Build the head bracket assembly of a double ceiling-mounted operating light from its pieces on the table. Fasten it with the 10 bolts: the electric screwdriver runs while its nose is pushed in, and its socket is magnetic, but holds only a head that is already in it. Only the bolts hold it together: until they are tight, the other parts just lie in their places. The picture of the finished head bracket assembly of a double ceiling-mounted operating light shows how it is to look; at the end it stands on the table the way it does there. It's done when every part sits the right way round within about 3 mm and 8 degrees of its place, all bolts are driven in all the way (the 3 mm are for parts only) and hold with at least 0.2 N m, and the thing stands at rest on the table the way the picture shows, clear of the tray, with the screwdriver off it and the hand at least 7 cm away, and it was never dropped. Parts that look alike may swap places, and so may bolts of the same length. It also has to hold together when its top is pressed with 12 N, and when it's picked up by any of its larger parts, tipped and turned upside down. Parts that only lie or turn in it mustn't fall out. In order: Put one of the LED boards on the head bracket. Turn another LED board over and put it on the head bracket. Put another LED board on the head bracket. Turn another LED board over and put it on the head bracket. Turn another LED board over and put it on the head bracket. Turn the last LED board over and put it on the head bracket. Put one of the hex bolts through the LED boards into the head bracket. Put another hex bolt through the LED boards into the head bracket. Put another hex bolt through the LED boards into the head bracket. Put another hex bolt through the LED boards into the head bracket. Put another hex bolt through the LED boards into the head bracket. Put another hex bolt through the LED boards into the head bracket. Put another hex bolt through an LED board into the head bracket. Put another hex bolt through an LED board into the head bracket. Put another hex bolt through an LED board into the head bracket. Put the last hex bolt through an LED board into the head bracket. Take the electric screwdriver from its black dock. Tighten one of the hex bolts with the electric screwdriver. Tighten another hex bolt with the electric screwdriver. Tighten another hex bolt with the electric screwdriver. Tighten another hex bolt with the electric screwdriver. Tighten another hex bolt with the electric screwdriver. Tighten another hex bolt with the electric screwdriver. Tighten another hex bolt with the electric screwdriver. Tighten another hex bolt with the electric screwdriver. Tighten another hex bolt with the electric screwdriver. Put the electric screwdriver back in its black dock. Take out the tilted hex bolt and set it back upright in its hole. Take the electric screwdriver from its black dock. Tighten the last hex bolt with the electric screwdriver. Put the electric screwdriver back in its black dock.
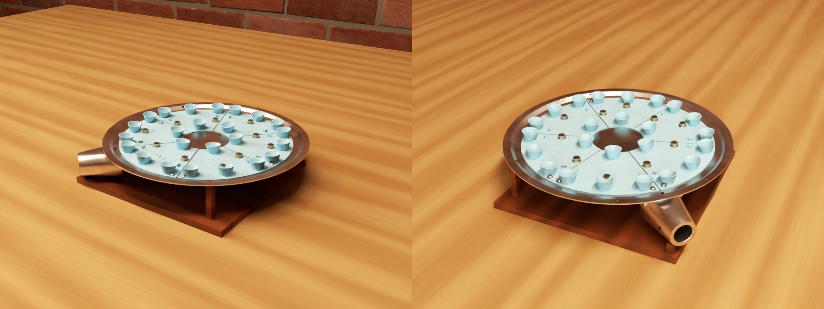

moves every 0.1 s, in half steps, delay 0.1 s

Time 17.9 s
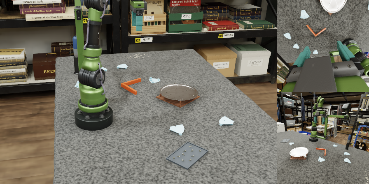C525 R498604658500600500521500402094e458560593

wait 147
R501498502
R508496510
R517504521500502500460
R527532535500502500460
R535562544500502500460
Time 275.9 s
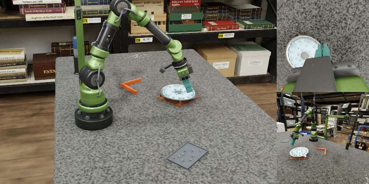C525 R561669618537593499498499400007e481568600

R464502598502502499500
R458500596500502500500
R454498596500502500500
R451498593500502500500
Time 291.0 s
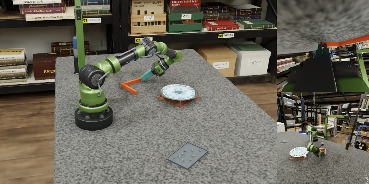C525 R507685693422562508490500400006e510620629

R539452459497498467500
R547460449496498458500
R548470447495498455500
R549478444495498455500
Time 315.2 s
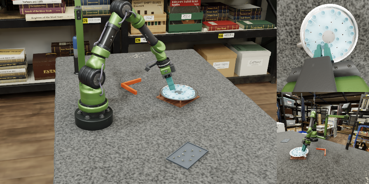C525 R545680647535593496497497400012e481573613

R512454480500496500500
R521450461501492502500
R533456437501488504500
R541466419500484504500
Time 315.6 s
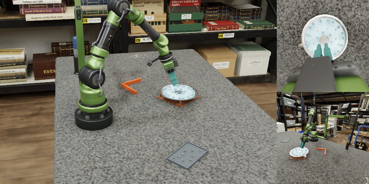C525 R548670641535594498502497400012e479569606

R540476411500480504500
R539484407500480504500
R537490404500480504500
R534496401500480504500
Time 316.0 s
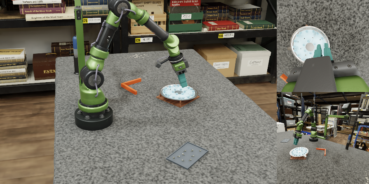C525 R557665621531595503516498401012e480566595

R529500398500480504500
R524502398498480505500
R520504398498480505500
R513506398500480504500
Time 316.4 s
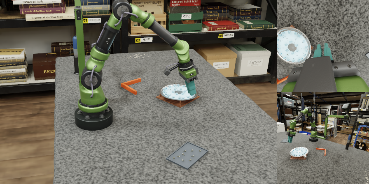C525 R563665599527596507530498405012e483566584

R511506397499480503500
R506508396497480503500
R502510396498482505500
R497510394498482505500
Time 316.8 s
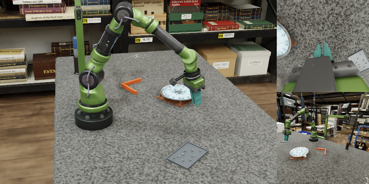C525 R565667576523597510544499410012e486568574

R491512392497480503500
R485514392497480503500
R482516395497480503500
R479520399497482503500
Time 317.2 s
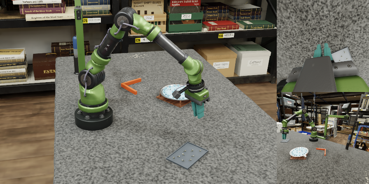C525 R562670553518598512556499417012e488571564

R475528400498482505500
R473538405498482505500
R476548417497484503500
R481552441496488501500
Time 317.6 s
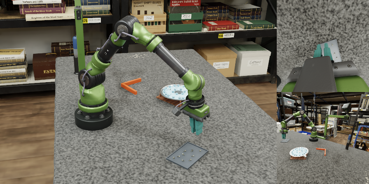C525 R557677532513598512567500426012e490576553

R489546468e518522484
R495532487
R499514496
R500504500500500500500
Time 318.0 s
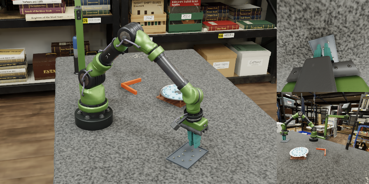C525 R555685525513598512570500429012e493581548

hold
hold
R500500500
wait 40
R500504500500496500500
R499510503500492500500
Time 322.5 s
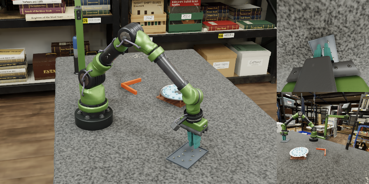C525 R555685526513598512570500429012e493582548

R499514503500492500500
R500512500
R500512500
R500512500
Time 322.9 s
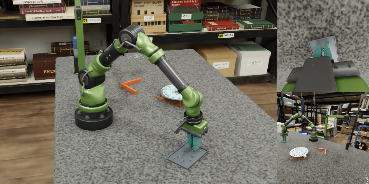C525 R555688526512598512573500432012e494583546

R500508500
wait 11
R500500500500500500497
hold
hold
hold
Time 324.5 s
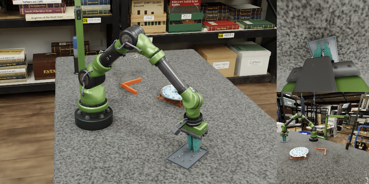C525 R555689526512598512573500432012e494584546

hold
R500500500500500500497
hold
hold
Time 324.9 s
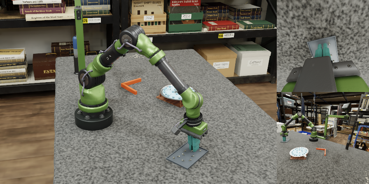C525 R555689526512598512573500432007e494584546

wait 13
R500490500
R499478503
R508462514500502500500
R517454532500506500500
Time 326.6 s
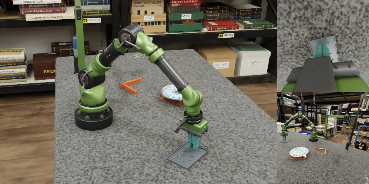C525 R555686526512598512573500432006e493582547

R527454556500510500500
R531462578501512502500
R532470591500512500500
R529474596500514500500
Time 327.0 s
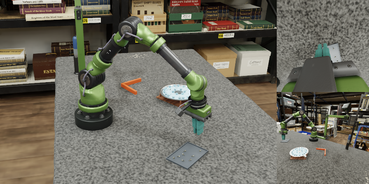C525 R561677540513599511568500426006e493578555

R526478597500514500500
R523484596500514500500
R519490596502514499500
R514492600502514499500
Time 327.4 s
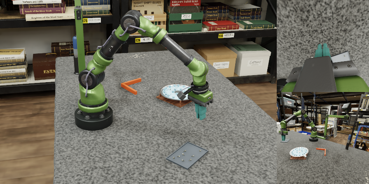C525 R566673561514599510559499419006e493574566

R509494600500514500500
R507494598500514500500
R500494599500514500500
R497494600502514499500
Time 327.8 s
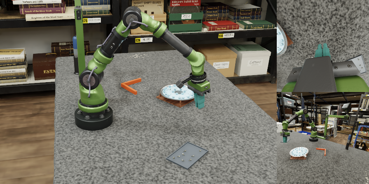C525 R568671583515599508550499414006e494573576

R490496599502514499500
R487498598500514500500
R483498597500514500500
R479496599502514499500
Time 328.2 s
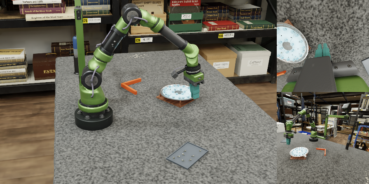C525 R566670604516598506541499409006e493572586

R474496598502514499500
R470498598501514502500
R466498599501514502500
R464498600500514500500
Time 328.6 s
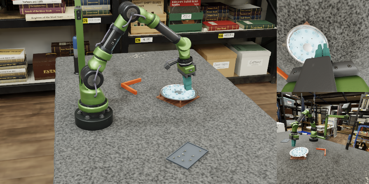C525 R560670626516599505531500405006e490571595

R461500597502514499500
R455502593502514499500
R452502590500514500500
R449500589500514500500
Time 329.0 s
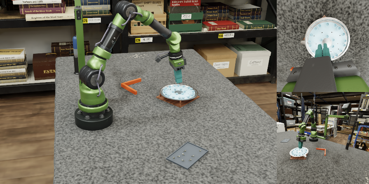C525 R551670647518598503520500402006e487572605

R446500586500514500500
R444502580500514500500
R439506580501514502500
R435508580503514501500
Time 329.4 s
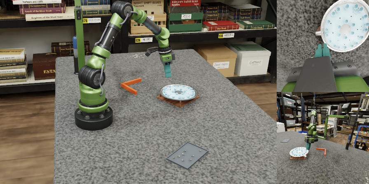C525 R539670665518598501510499400006e482574615

R431512577502514499500
R429516571500514500500
R426520568500514500500
R424524564500514500500
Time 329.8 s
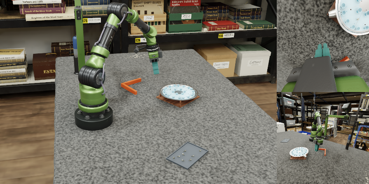C525 R524673681518598499499500400006e477577624

R428532557500512500500e482524537
R437540547500510500500e499526530
R459538531503506501500e510522520
R478530515503504501500
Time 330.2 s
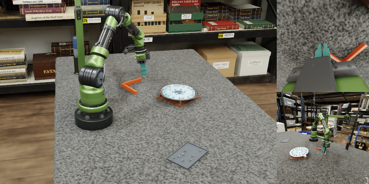C525 R509681693518598498490499400006e473582632

R493518503
hold
hold
R500500500
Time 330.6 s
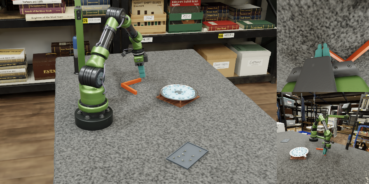C525 R507684694518598498489500401006e474584634

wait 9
R500502500
R499506498500502504500
R500508496500504506500
R501506497500504504500
hold
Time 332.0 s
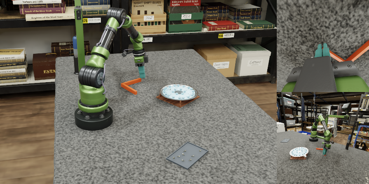C525 R507685694515599498488500401006e475585634

hold
R500500500
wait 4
R500500500501500502504
hold
R500500500500500500500
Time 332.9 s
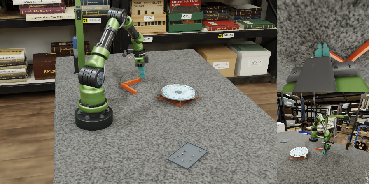C525 R507685693514599498487500401006e476585634

hold
hold
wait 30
R500492500501500502500
R500486500501500508503
